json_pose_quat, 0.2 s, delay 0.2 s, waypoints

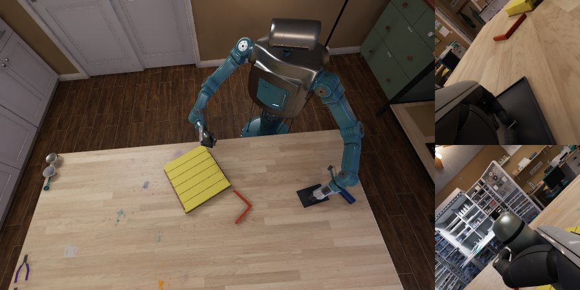R 620 -31 243, -21 98 -5, 98 20 -5, 0, tips 35 64 103, 20 38 68, 5 37 67. L 467 511 -1, 5 -1 -100, -93 36 -5, 2, tips 18 -34 106, 18 -59 108, 7 -44 75. Base. Camera 955 301 1157, -32 -32 -89, -62 78 -6
{"right": {"position": [0.620, -0.031, 0.243], "rotation": [0.545, -0.470, -0.552, -0.421], "gripper": 0.000, "thumb": [0.035, 0.064, 0.103], "index": [0.020, 0.038, 0.068], "middle": [0.005, 0.037, 0.067]}, "left": {"position": [0.467, 0.511, -0.001], "rotation": [0.017, -0.565, 0.825, -0.020], "gripper": 0.002, "thumb": [0.018, -0.034, 0.106], "index": [0.018, -0.059, 0.108], "middle": [0.007, -0.044, 0.075]}, "base": [0.000, 0.000, 0.000]}

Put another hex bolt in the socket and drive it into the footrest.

{"right": {"rotation": [0.543, -0.471, -0.554, -0.420], "thumb": [0.034, 0.065, 0.102], "index": [0.021, 0.045, 0.057], "middle": [0.005, 0.047, 0.057]}, "left": {"position": [0.468, 0.511, -0.004], "rotation": [0.018, -0.560, 0.828, -0.021], "gripper": 0.001, "thumb": [0.018, -0.039, 0.104], "index": [0.019, -0.054, 0.106], "middle": [0.007, -0.044, 0.070]}}
